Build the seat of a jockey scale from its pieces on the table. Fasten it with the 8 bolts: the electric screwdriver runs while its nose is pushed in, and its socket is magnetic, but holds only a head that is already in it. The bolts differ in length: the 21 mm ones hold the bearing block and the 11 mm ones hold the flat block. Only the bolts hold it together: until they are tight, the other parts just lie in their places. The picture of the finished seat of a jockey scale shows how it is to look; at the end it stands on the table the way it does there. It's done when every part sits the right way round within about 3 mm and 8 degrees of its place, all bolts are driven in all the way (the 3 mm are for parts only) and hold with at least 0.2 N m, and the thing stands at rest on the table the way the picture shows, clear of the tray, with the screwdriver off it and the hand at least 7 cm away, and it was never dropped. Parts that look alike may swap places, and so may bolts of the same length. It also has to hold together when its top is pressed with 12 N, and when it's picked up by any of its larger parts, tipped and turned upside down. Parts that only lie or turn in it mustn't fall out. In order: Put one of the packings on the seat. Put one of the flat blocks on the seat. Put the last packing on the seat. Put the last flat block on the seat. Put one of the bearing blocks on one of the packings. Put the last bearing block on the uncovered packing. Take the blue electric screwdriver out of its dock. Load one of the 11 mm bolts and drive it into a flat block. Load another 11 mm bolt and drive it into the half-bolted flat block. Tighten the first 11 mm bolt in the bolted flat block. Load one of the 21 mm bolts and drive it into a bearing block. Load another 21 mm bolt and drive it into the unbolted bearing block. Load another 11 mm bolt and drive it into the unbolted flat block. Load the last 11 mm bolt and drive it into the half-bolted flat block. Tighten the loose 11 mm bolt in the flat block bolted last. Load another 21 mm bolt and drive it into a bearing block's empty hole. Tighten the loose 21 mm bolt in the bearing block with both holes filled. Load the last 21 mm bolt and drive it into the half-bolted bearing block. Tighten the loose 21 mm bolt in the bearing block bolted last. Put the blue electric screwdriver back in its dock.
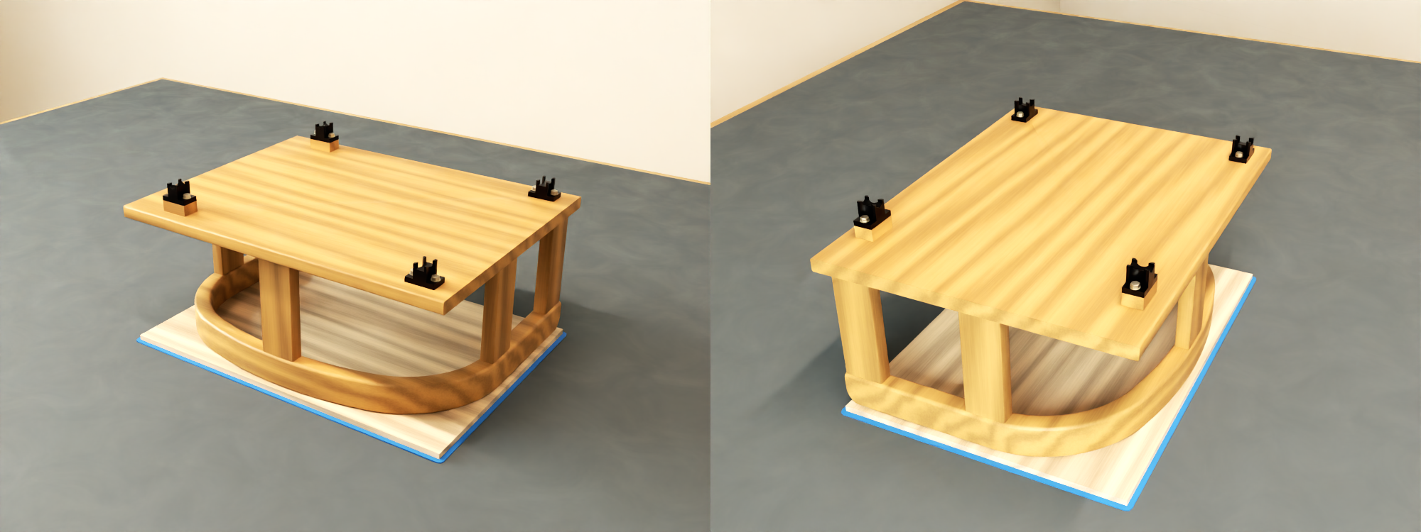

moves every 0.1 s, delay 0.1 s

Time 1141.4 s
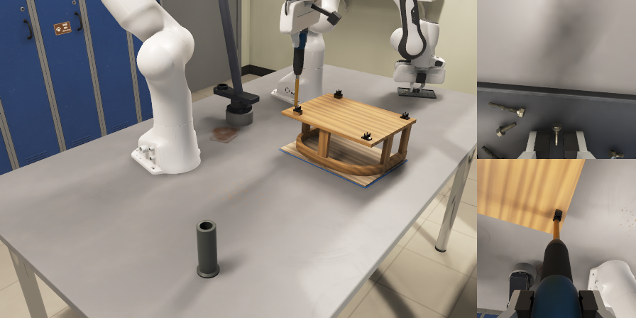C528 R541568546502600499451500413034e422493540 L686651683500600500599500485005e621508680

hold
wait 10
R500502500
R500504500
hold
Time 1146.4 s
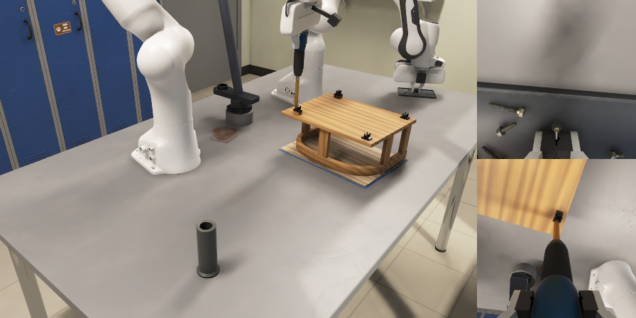C528 R541569547501600499451500413034e423493540 L686651683500600500599500485002e621508680

hold
hold
hold
hold
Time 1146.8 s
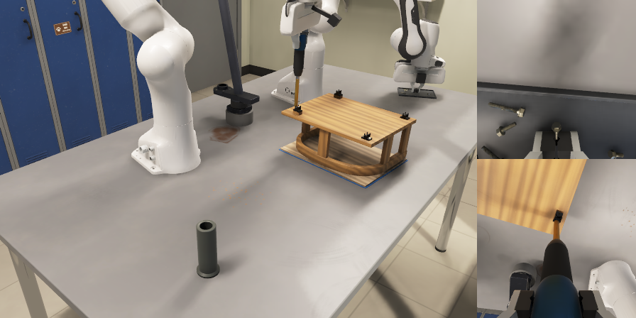C528 R541569547501600499451500413034e423493540 L686651683500600500599500485002e621508680

hold
hold
hold
R499504500
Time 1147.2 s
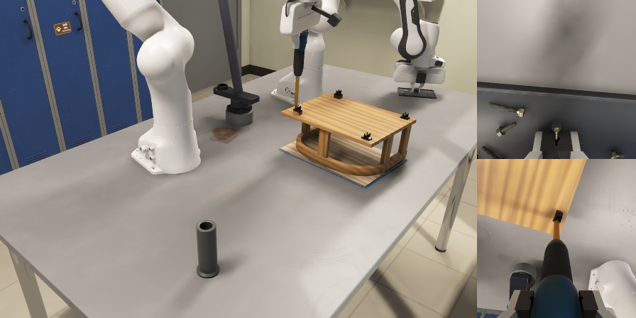C528 R541569547501600499451500413034e423493540 L686651683500600500599500485002e621508680

R499501500
R500498500
R500496499
R500496499
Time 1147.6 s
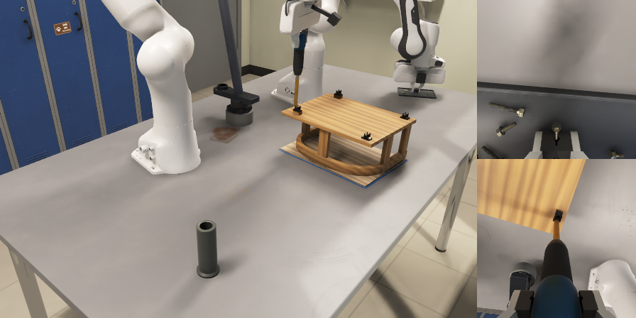C528 R541568547501600499451500413034e422493540 L686651683500600500599500485002e621508680

hold
hold
hold
hold
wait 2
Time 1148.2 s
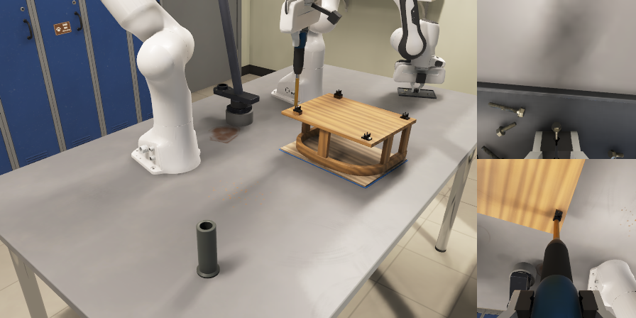C528 R541568546502600499451500413034e422493540 L686651683500600500599500485002e621508680

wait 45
R500500500
hold
R500501500
R500501500
R500501500
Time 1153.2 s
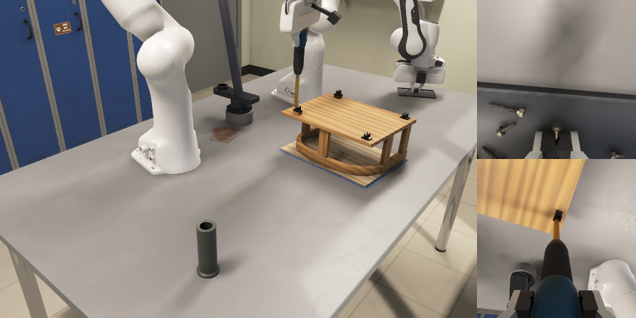C528 R541568546502600499451500413034e422493540 L686651683500600500599500485002e621508680

R500501500
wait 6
R500500500
R500498500
hold
hold
hold
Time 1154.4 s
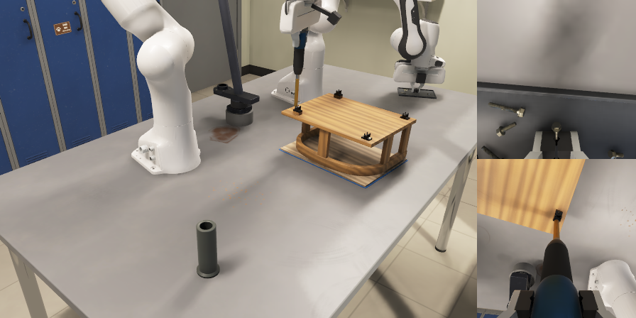C528 R541568546502600499451500413034e422493540 L686651683500600500599500485002e621508680

R500500500
R500501500
R500501500
hold
R500501500
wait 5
R500500500
R500498499
hold
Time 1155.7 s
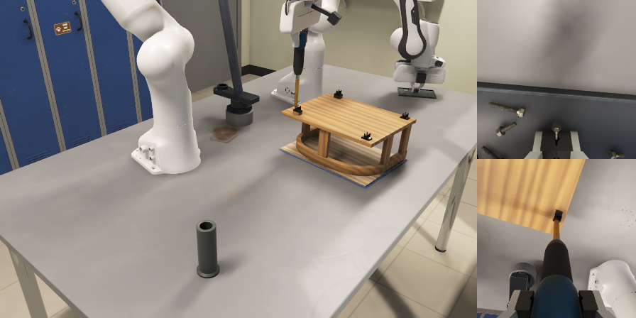C528 R541568546501600499451500413034e422493540 L686651683500600500599500485002e621508680

R500498500
hold
R500500500
R500501500
R500501500
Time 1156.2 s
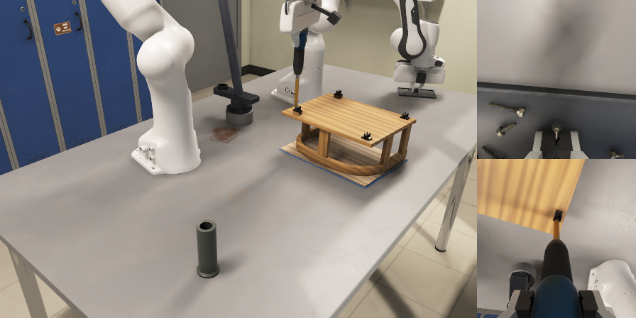C528 R541568546502600499451500413034e422493540 L686651683500600500599500485002e621508680

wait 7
R500499500
R500498500
hold
hold
hold
R500500500
R500501500
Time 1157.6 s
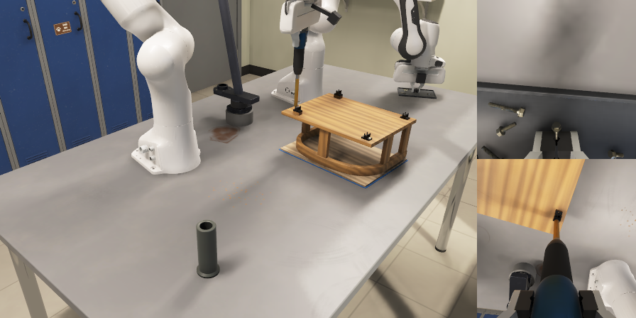C528 R541568546502600499451500413034e422493540 L686651683500600500599500485002e621508680

R500501500
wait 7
R500502500
R500503500
R500504500
hold
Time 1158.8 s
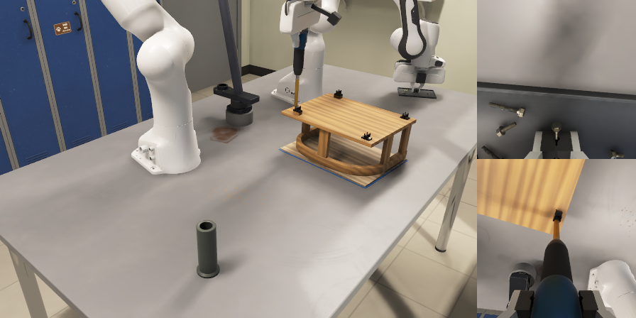C528 R541569546502600499451500413034e422493540 L686651683500600500599500485002e621508680

R500504500
hold
hold
hold
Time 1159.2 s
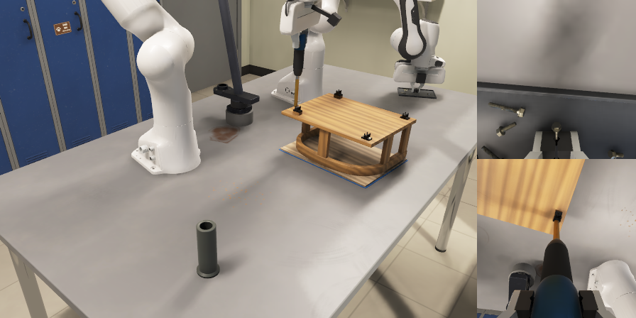C528 R541569546501600499451499413034e423493540 L686651683500600500599500485002e621508680

hold
hold
hold
hold
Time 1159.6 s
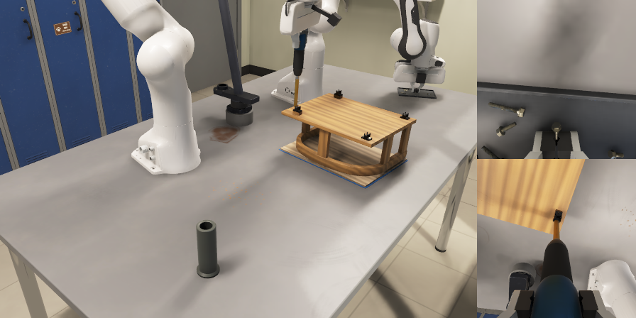C528 R541569546501600499451500413034e423493540 L686651683500600500599500485002e621508680

hold
R500504500
hold
hold
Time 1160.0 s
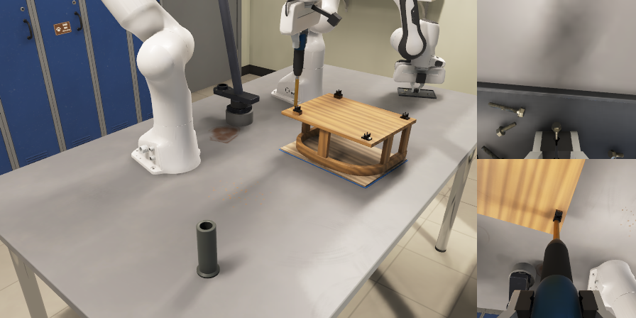C528 R541569546501600499451500413034e423493540 L686651683500600500599500485002e621508680

hold
R500504500
hold
hold
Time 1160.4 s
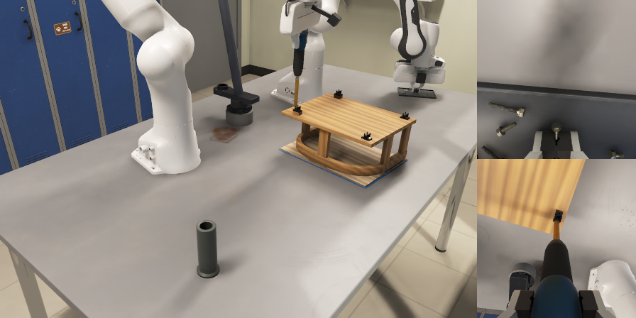C528 R541569546501600499451500413034e423493540 L686651683500600500599500485002e621508680

hold
hold
hold
hold
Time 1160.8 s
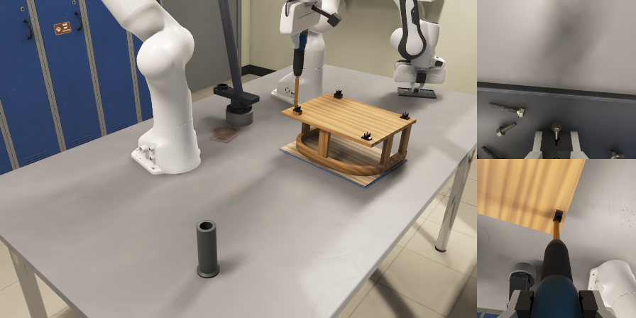C528 R541569546501600499451500413034e423493540 L686651683500600500599500485002e621508680

R500505500
hold
hold
hold
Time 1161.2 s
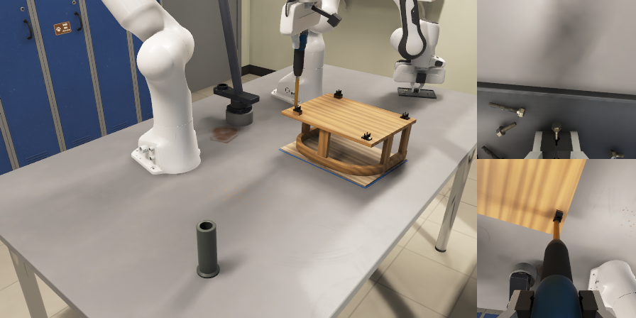C528 R541569547501600499451500413034e423493540 L686651683500600500599500485002e621508680

hold
hold
R499505499
hold
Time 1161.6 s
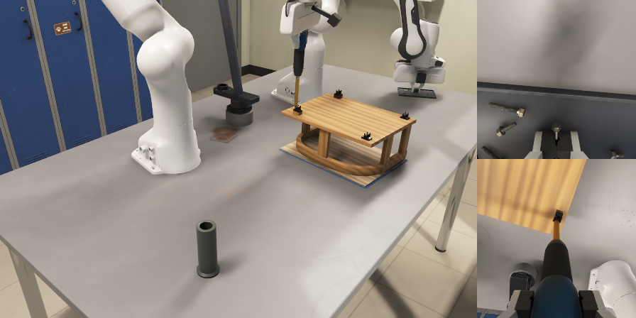C528 R541569547501600499451500413034e423493540 L686651683500600500599500485002e621508680

hold
hold
hold
hold
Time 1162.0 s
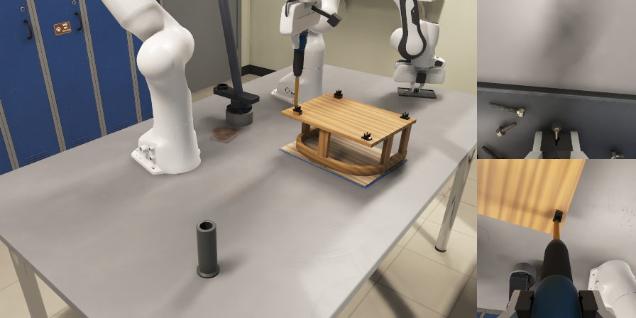C528 R541569546501600499451500413034e423493540 L686651683500600500599500485002e621508680

hold
hold
hold
hold
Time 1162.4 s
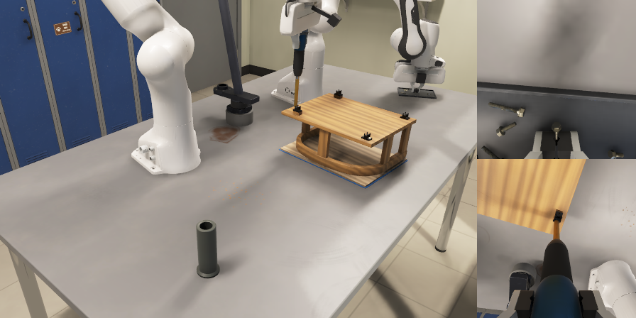C528 R541569546501600499451500413034e423493540 L686651683500600500599500485002e621508680

hold
hold
hold
hold
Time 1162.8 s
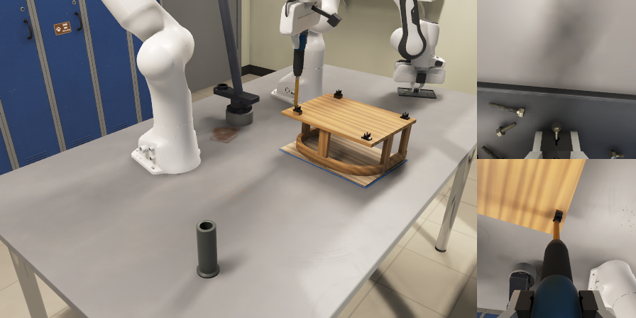C528 R541569546501600499451500413034e423493540 L686651683500600500599500485002e621508680

hold
hold
R500504500
R500503500
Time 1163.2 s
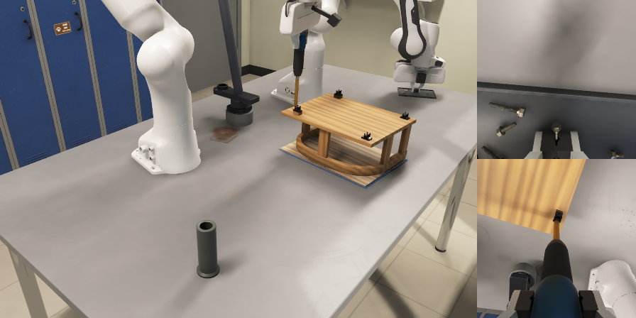C528 R541569546501600499451500413034e423493540 L686651683500600500599500485002e621508680

R500501500
R500499500
hold
R500502499
